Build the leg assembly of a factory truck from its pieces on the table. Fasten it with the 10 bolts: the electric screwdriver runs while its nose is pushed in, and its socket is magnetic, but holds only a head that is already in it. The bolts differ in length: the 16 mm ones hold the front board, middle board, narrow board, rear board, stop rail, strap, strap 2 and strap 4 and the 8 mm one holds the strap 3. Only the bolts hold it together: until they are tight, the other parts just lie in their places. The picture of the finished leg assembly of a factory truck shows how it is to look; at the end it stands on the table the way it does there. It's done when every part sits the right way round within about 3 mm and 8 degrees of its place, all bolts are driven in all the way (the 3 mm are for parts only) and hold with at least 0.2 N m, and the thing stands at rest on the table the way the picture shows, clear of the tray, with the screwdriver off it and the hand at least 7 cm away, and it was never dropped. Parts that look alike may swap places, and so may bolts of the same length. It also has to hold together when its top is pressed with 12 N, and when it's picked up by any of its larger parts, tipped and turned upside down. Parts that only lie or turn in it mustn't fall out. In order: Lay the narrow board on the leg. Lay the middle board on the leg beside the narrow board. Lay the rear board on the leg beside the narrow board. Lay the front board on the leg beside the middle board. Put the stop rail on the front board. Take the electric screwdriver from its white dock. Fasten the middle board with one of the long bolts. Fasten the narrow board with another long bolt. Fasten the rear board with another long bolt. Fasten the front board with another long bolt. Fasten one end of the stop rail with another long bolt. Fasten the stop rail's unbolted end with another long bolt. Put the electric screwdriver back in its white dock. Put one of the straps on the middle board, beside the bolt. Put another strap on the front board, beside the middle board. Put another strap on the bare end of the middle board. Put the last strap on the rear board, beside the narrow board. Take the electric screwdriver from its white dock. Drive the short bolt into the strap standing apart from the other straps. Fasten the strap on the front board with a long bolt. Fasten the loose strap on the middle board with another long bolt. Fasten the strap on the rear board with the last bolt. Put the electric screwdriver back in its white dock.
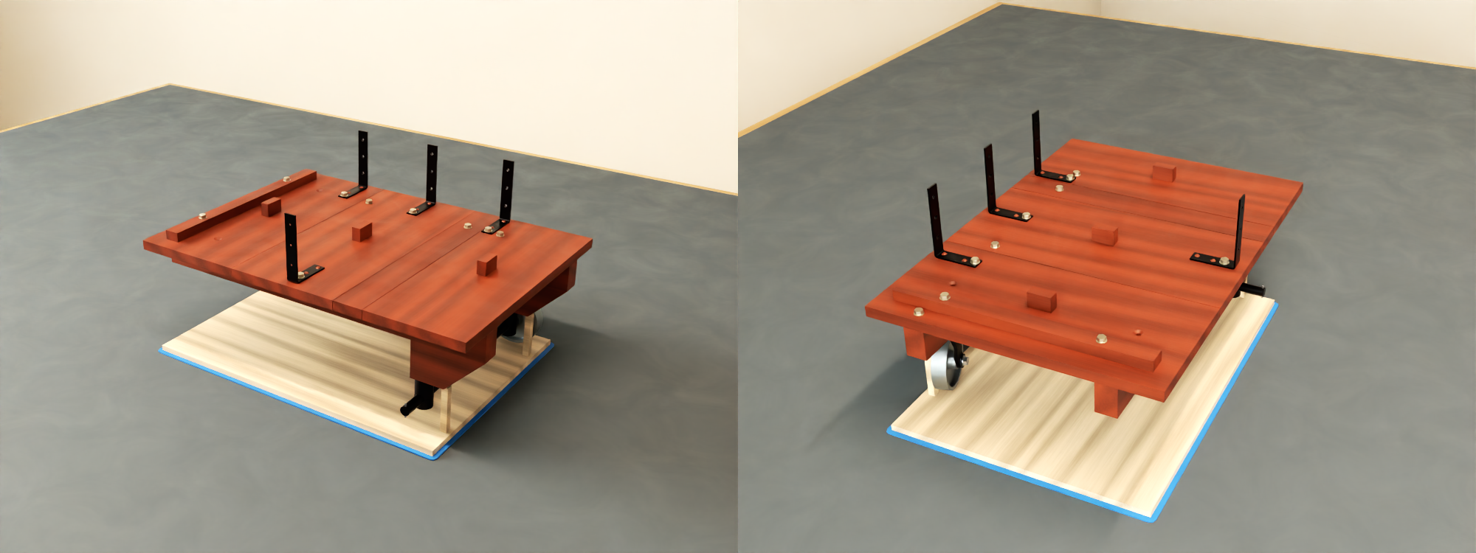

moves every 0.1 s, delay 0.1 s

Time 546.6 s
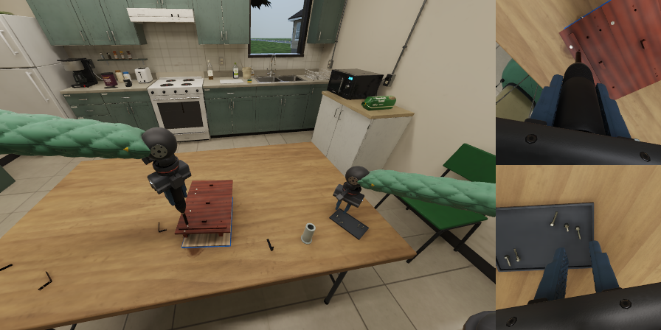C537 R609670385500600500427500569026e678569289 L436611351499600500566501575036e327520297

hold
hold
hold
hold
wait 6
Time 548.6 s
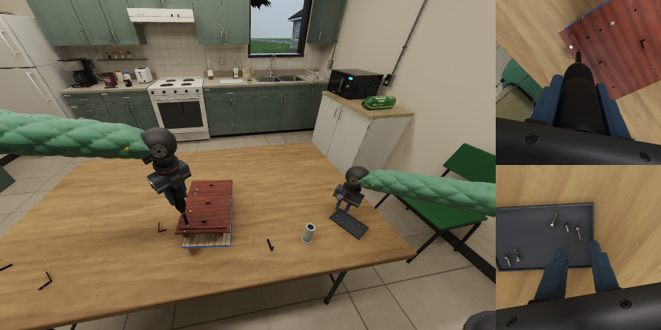C537 R609670385500600500427500569026e678569289 L436611351499600500566501575036e327520297

hold
hold
hold
hold
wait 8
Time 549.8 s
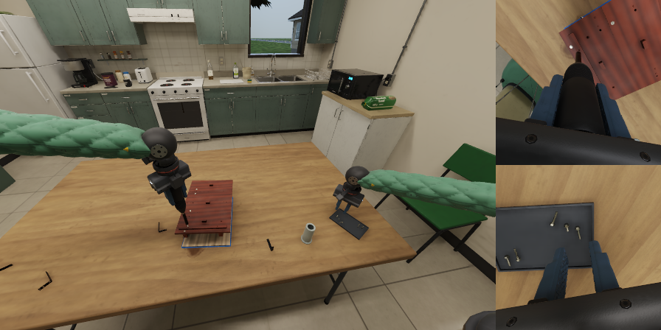C537 R609670385500600500427500569026e678569289 L436611351499600500566501575036e327520297

hold
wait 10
R499497499 L499498499
R499492500500503500500 L499500500
R499488501500507500500 L499502501
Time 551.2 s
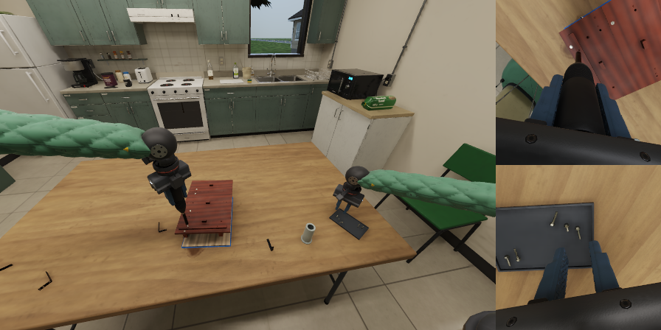C537 R609670385500600500427500569026e678569289 L436611351499600500566501575036e327520297

R499495501500506500500e497499507 L499502501
R499506500500503500500 L499502500
R499507499 L499502499
L499503498
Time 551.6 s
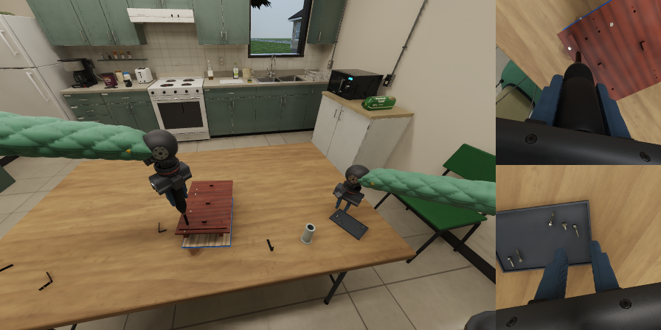C537 R609671386500600500432500574026e678569290 L436613352499600500566501575036e328522298

L499502498
L499504498
L499503499
hold
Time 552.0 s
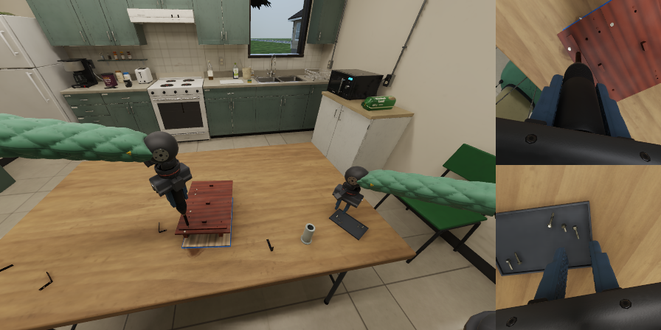C537 R609671386500600500432500574026e678569290 L436614352499600500566500576036e327522298

L499502499
L498502498
L499502497
R499498499 L500499497
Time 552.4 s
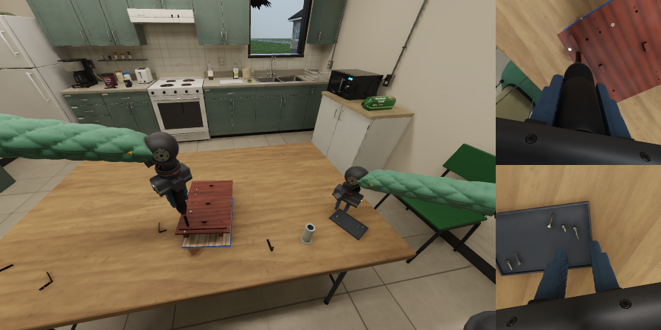C537 R609671386500600500432500574026e678569290 L436615351499600500566501576036e327523298

L501497499
hold
hold
L498498499
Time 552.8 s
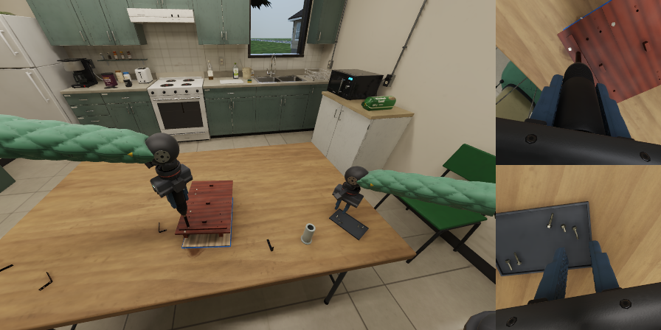C537 R609671386500600500432500574026e678569290 L436615351499600500566501575036e328522299

hold
hold
hold
hold
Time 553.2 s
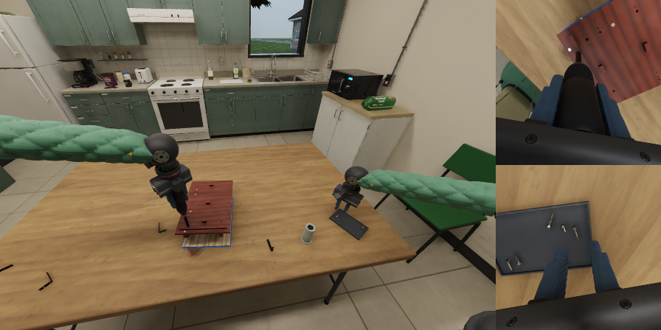C537 R609671386500600500432500574026e678569290 L436615351499600500566501575036e327523298

hold
hold
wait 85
R499501499500500500483 L499499498
R499507498500498500500 L499501498
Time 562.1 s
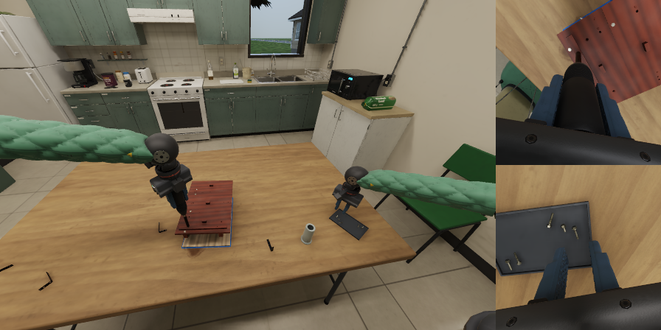C537 R609671386500600500432500574026e678569290 L436615351499600500566501575036e327523298

R499514498500497500500 L499503498
R499517498500496500500 L500505499
R500516499 L499506499
R500512499 L499505499
